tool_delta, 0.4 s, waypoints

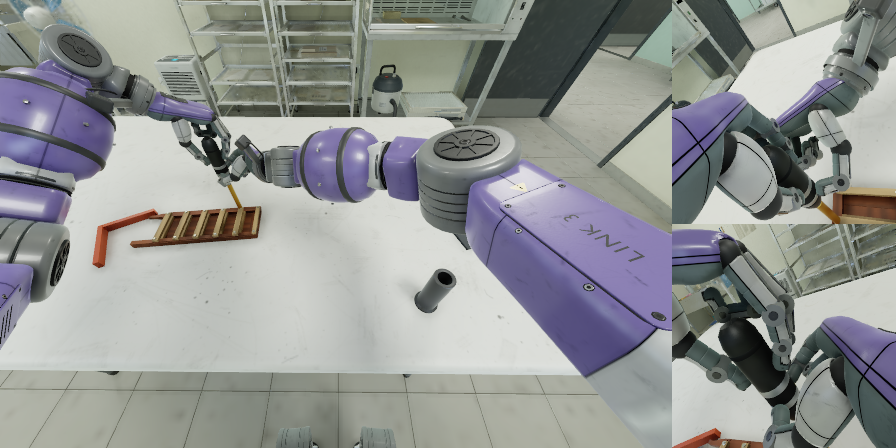R -274 334 439, -87 48 -9, -10 -1 99, 15, tips 17 26 107, 17 66 108, 7 45 63, -10 43 56. L -269 285 440, 11 99 -2, -81 8 -58, 22, tips 15 -25 124, 24 -62 125, 6 -61 125, -10 -43 56. Base. Head 0 50. Camera 1236, 0 77 64, 100 0 0

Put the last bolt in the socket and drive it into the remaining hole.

R495499505501500500486t502519491i505480488m500500500r500500500 L500499503500500500486t503478493i498511496m500510496r500500500 B500500500
